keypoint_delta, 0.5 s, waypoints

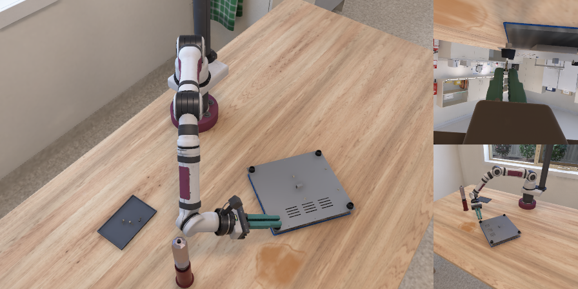R 169 917 484, 92 33 19, -20 1 98, 6. Camera 986, 1 77 63, 100 -1 0

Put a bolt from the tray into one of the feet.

R502505501498500506500500494
